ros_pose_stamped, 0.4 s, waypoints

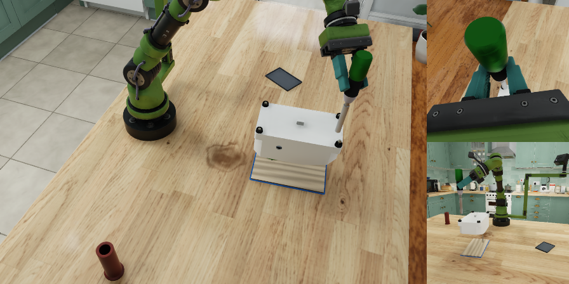R 561 -81 379, 41 -71 -57, -87 -50 0, 30. Camera 497 -789 904, -22 63 -74, 94 34 0
pose: {position: {x: 0.5612, y: -0.0809, z: 0.3792}, orientation: {x: 0.766, y: -0.443, z: 0.403, w: 0.233}}
gripper: {position: 0.0300}

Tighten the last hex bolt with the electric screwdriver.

pose: {position: {x: 0.5605, y: -0.1024, z: 0.3701}, orientation: {x: 0.765, y: -0.442, z: 0.404, w: 0.234}}
gripper: {position: 0.0000}
